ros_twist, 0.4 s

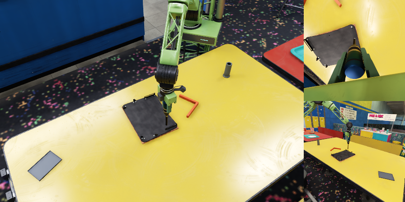R 969 96 946, 0 0 -100, 69 72 0, 36. Base. Camera 1821 346 1971, -63 -25 -73, -33 94 -3

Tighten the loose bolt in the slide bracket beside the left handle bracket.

twist: {linear: {x: 0.004, y: -0.004, z: -0.010}, angular: {x: 0.00, y: 0.00, z: 0.00}}
gripper: {position: 0.026}
cmd_vel: {linear: {x: 0.000, y: 0.000}, angular: {z: 0.000}}
